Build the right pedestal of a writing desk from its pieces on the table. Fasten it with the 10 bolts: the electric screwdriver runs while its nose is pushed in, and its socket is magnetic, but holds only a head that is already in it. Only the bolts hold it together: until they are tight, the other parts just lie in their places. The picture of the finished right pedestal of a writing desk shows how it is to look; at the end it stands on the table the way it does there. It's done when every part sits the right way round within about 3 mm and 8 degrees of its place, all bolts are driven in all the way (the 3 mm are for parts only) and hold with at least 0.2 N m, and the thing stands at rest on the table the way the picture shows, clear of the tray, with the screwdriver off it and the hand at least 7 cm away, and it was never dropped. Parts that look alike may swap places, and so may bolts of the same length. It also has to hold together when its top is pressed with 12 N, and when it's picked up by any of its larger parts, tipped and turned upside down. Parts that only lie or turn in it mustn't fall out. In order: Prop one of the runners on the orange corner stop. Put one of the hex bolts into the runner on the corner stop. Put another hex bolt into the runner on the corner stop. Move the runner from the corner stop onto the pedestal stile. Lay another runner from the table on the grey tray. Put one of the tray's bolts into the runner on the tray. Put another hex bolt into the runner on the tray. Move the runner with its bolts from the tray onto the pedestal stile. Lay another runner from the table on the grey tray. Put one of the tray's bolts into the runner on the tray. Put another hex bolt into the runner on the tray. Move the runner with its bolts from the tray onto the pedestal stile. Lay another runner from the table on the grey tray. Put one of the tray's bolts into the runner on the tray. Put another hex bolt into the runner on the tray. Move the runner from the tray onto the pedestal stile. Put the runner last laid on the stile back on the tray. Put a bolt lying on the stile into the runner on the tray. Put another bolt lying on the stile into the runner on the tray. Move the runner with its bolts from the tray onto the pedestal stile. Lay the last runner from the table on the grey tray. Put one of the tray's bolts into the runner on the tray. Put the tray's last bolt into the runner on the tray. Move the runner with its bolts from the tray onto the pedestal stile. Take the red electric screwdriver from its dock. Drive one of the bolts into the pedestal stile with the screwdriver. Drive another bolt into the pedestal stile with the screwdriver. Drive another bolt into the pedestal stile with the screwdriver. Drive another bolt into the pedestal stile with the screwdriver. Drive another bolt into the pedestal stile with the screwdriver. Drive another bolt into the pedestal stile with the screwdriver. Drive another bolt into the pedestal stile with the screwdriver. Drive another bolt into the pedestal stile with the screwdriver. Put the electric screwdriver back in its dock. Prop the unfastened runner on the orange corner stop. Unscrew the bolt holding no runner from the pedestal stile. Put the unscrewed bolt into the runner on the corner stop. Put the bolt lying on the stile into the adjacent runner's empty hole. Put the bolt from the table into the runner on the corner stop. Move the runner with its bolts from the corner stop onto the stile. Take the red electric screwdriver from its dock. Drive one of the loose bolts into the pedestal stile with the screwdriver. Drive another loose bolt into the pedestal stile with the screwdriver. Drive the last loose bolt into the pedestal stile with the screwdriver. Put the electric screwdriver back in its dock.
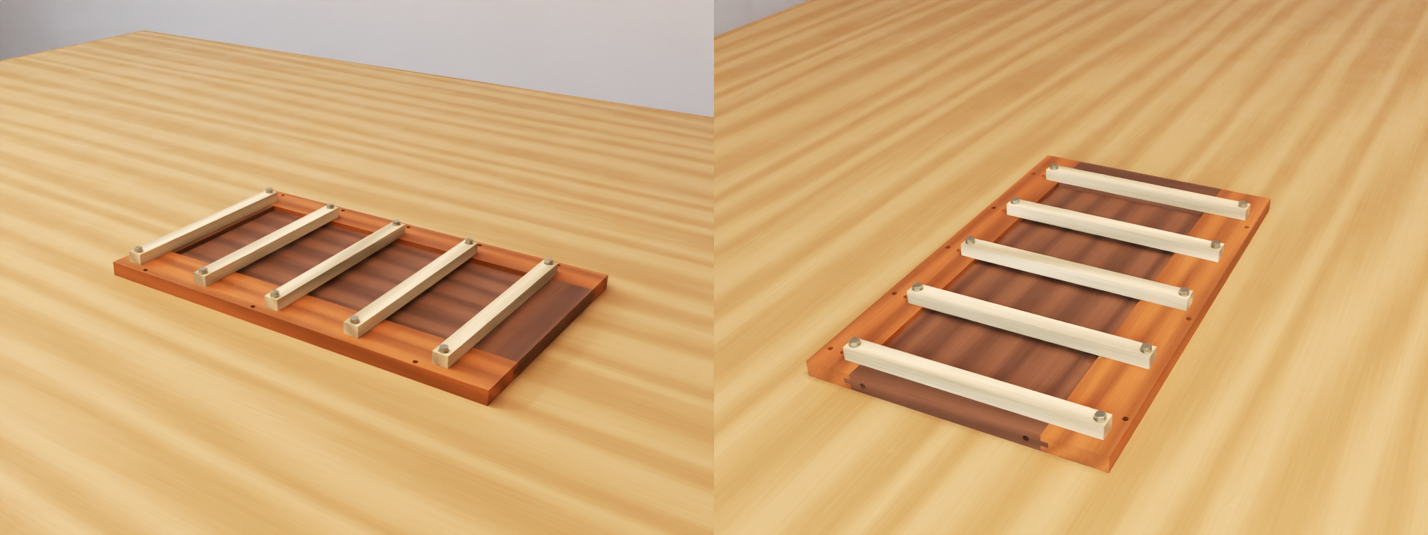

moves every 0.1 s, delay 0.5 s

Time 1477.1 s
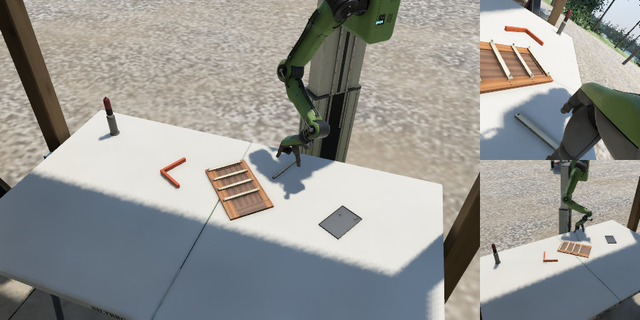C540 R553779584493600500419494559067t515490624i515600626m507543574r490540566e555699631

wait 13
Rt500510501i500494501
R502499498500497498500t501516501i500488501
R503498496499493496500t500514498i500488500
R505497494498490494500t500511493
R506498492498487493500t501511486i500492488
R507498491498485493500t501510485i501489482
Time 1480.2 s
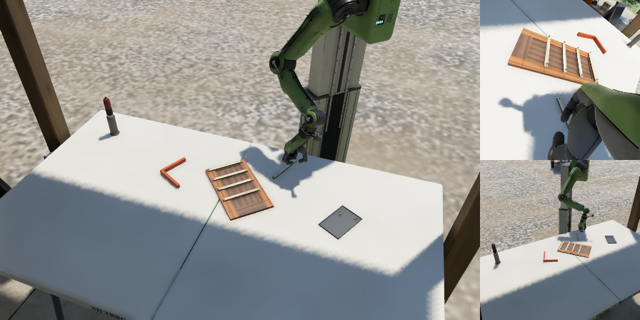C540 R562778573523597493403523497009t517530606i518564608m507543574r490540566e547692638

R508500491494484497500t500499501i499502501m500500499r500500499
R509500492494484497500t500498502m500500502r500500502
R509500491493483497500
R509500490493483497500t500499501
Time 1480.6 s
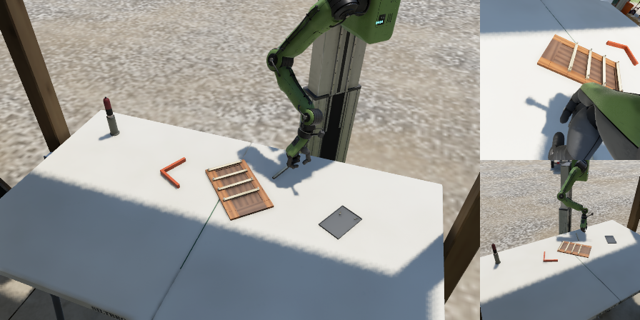C540 R566778568532595493409528470007t517530605i518561607m507543574r490540566e544690639

R509500490492484498500
R509500490492484498500
R509500489492484499500
R510500489491484500500
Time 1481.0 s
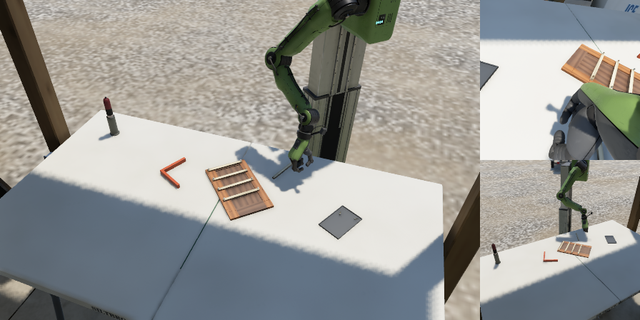C540 R570778564538592493421528446007t518531606i518562607m507543574r490540566e543689639

R511500489491484500500
R511500490490485500500
R511500491490486500500
R511501492490487501500
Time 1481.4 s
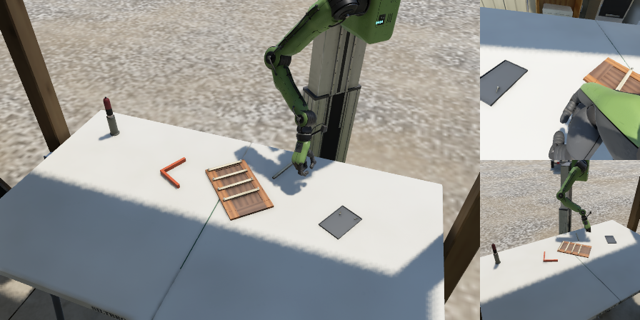C540 R575778560541591492438522425007t518531606i518563607m507543574r490540566e542689639

R509501492491489501500
R507500493493492501500
R504499496496495501500
R502500498
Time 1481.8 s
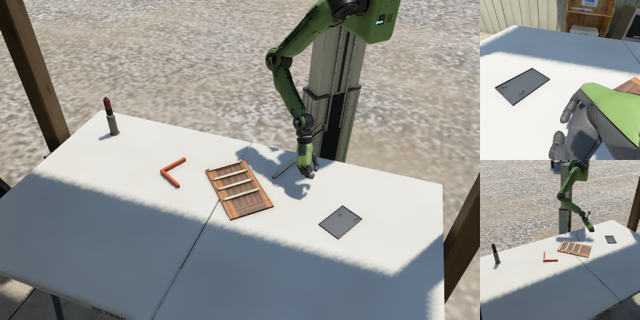C540 R579778555543590490455512412007t518531606i518563607m507543574r490540566e543690638

R501500499499499500500
hold
R500500500500500500500
hold
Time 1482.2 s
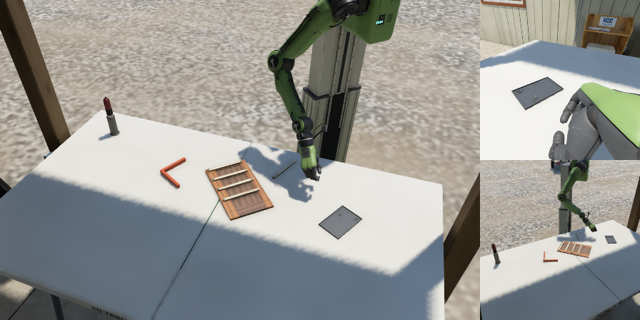C540 R583778552544589486469500405007t518531606i518563607m507543574r490540566e546692638

B499500503
R503499499 B494500511
R509499498499499501500 B486500525
R516499497498497501500 B479499539
R521499498498497502500 B473499551
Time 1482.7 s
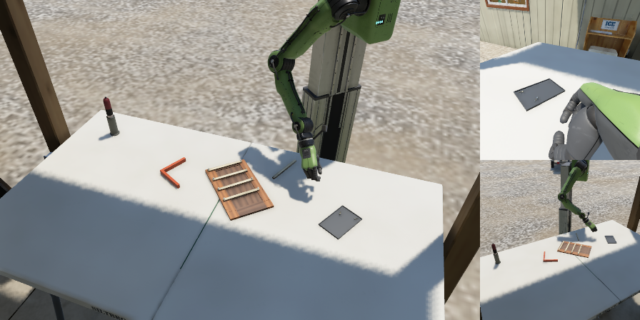C540 R583778552543589485470499405007t518531606i518563607m507543574r490540566e546692637

R521499498498497502500 B467498560
R519499499498497501500 B463498567
R516499500498497501500 B461497572
R511500501 B460497574
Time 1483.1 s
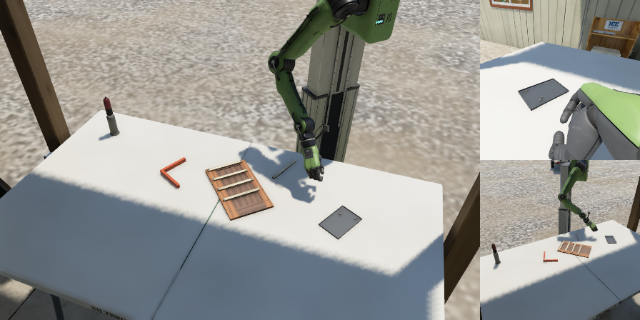C540 R589778552544589487476498403007t518531606i518563608m507543574r490540566e548694637

R507500501 B460497572
R501500501 B462498568
R496500499 B465498563
R492500498501501500500 B470498556
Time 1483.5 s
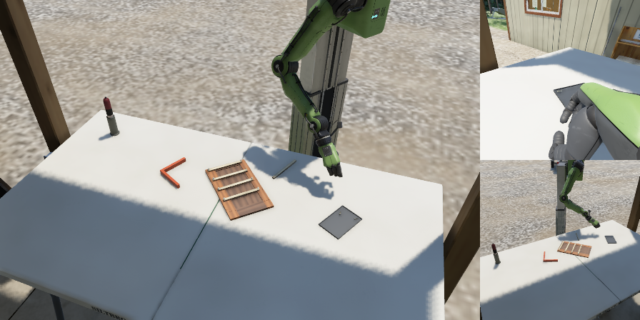C540 R610777561544590495499495400007t518531606i518563608m507543574r490540566e550697637

R489500496 B476499545
R486500494502502499500 B482499530
R482501493503503499500 B490500518
R480501492503503500500
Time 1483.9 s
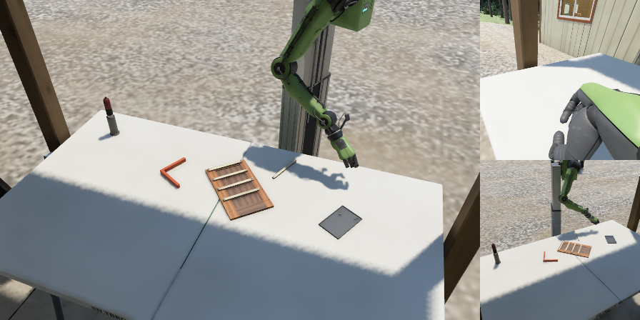C540 R624777575544590504522494403007t518531606i518563608m507543574r490540566e548698637

R482501492503503500500
R487501494502502500500
R492501498501501500500
R497500500
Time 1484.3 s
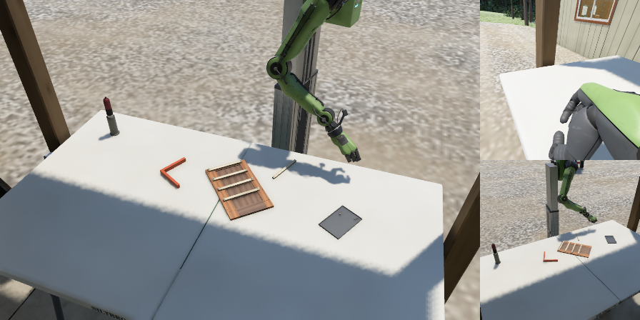C540 R624777582544589510531496405007t518531606i518563608m507543574r490540566e542695633

hold
hold
hold
hold
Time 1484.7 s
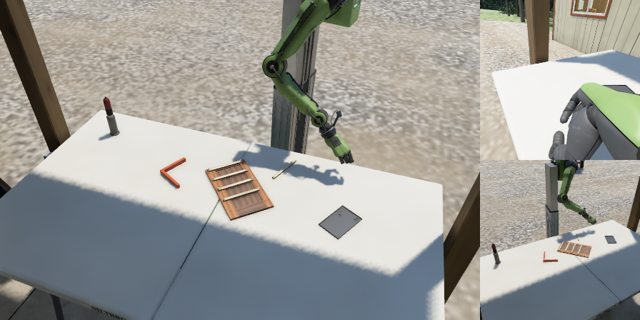C540 R617778579544589512528499404007t518531606i518563608m507543574r490540566e538692630

hold
hold
hold
R500500500
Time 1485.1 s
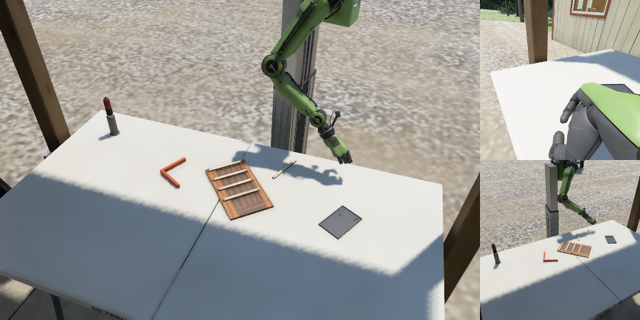C540 R617778579544589512528499404007t518531606i518563608m507543574r490540566e538692630

R495500500499498501500
R489499501498496502500
R480499502496493503500
R472500503495490504500
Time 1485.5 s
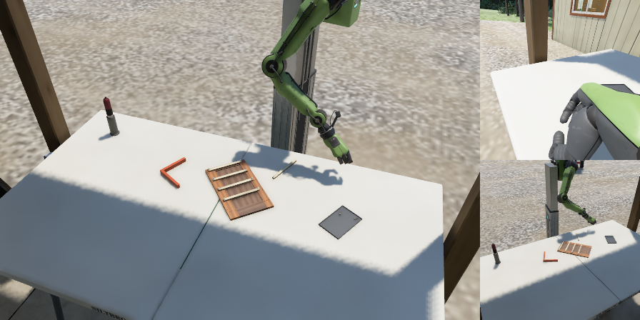C540 R617778579544589512528499404007t518531606i518563608m507543574r490540566e538692630

R465501503494487505500
R462501503493486506500
R460500504494485506500
R459499504494485506500
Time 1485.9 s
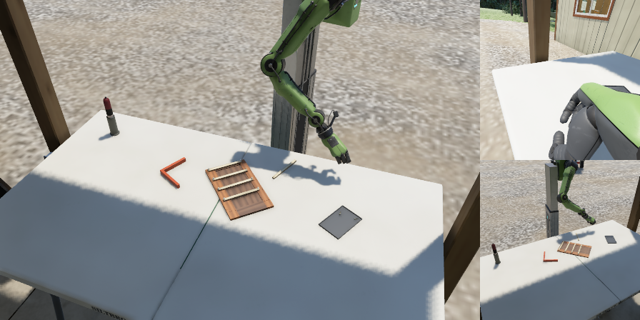C540 R612777580541590511533497406007t518531606i518563608m507543574r490540566e535689629

R457499503494485506500
R454499503495485506500
R453499503495485506500
R454500503495487507500
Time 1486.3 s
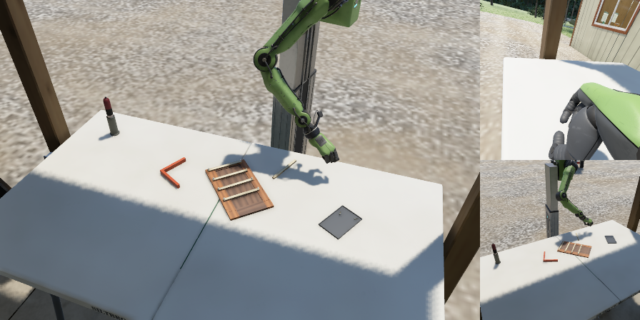C540 R595778581531595510553492415007t518531606i518563608m507543574r490540566e527681625

R454505503496490508500
R455509503496493508500
R462516503496498508500
R473523503497504508500
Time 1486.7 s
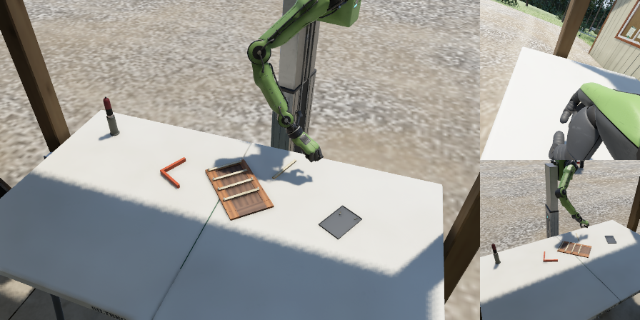C540 R575778582520598508571491431007t518531606i518563608m507543574r490540566e521671621

R485523502498507506500
R494518501499506504500
R499511500500504502500
R501504500500502501500
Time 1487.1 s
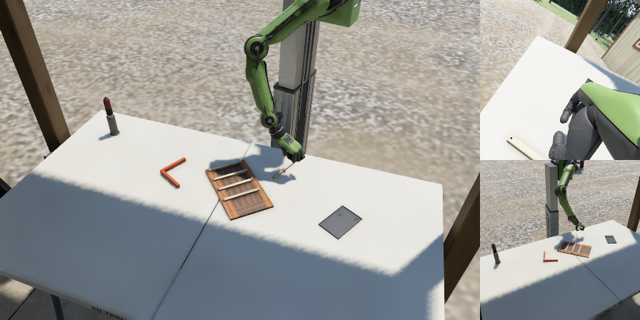C540 R556782583508600503579496439007t518531606i518563608m507543574r490540566e519669621

hold
hold
hold
hold
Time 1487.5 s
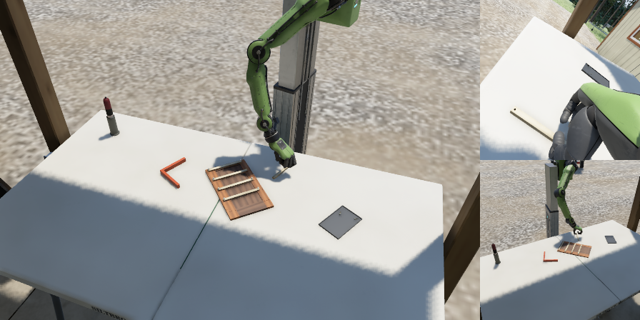C540 R552790584502600501574499432007t518531606i518563608m507543574r490540566e522675625

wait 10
R500500500
R500506501499500500500
R500513502498501500500
R501515502498501500500
R501512502498501500500
R501507501
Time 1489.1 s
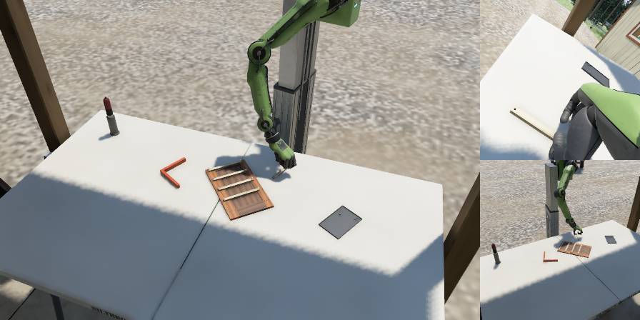C540 R552790584502600501573500432007t518531606i518563608m507543574r490540566e522675625

R500503500
hold
R500500500
hold
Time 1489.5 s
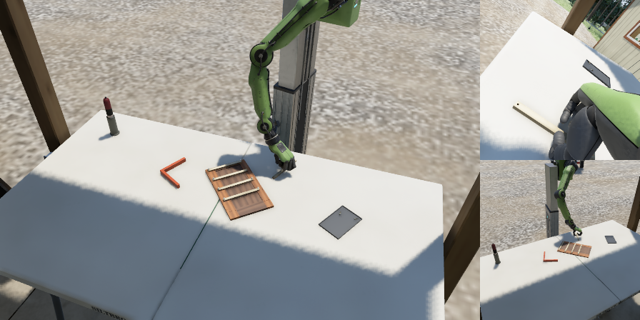C540 R552795584502600498573498431007t518531606i518563608m507543574r490540566e527681628

hold
hold
R500501500
hold
R501501500500500500500
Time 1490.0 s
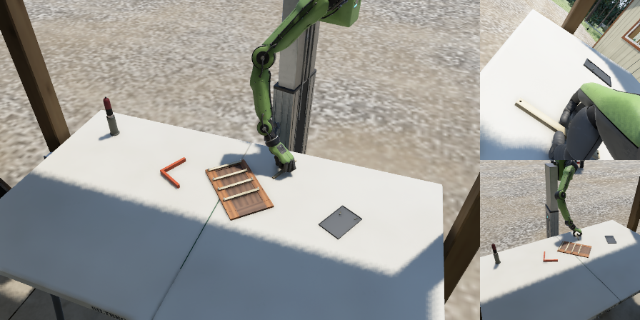C540 R552796584502600498572497431007t518531606i518563608m507543574r490540566e527682628

R501501501
R500502501
hold
R500501500500500500500
R501501500
R501502500
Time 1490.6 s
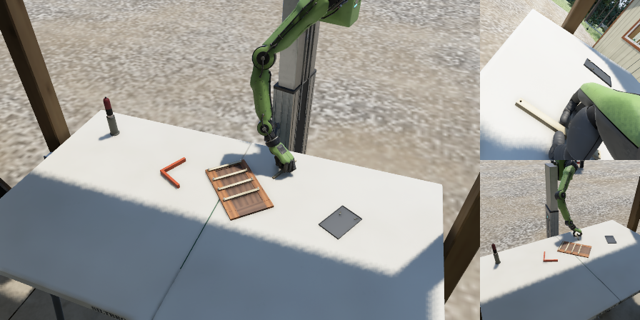C540 R552797584502600498572497431007t518531606i518563608m507543574r490540566e528682628

hold
R500500500
hold
R500500500i500500501
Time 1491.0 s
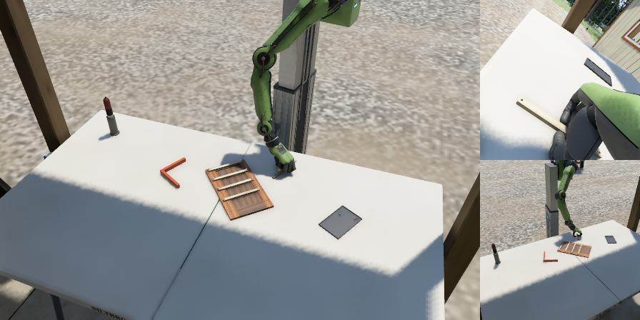C540 R552797584502600497572497431007t518531606i518563608m507543574r490540566e528683629

hold
hold
hold
hold
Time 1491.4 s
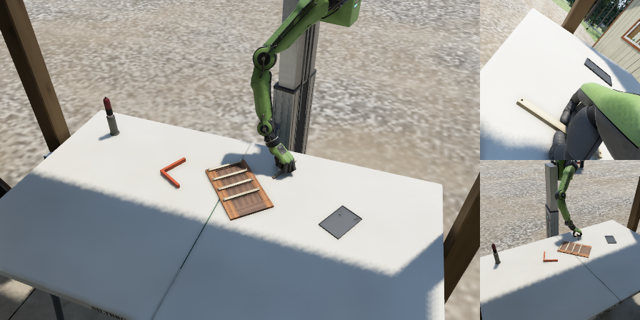C540 R552797584502600497572497431007t518531606i518563607m507543574r490540566e528683629

Ri500501500
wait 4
Ri499501501
hold
hold
hold
Rt500502500i500499501
Rt500505500i501495500
hold
Ri501495500
Ri500495500
Rt500499499i500499499r500500499
Rt500501498i500497498m500500497r500500497
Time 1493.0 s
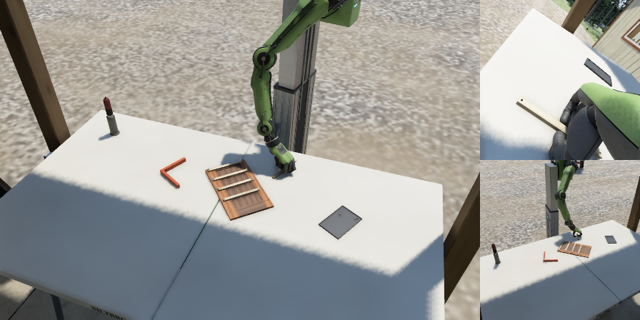C540 R552797584502600497572497431005t518533606i518562608m507543574r490540566e528683628

hold
Rt500504498i500497499m500500497r500500497
Rm500500497r500500497
Rm500500497
